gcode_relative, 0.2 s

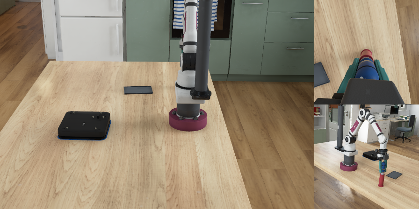R -21 -422 134, -4 -17 -99, -95 31 -1, 34. Camera 144 1802 893, 0 -91 -41, -100 0 1

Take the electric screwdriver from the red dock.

G91 G1 X0.0 Y0.0 Z0.0 A0.0 B0.0 C0.0 S0.0
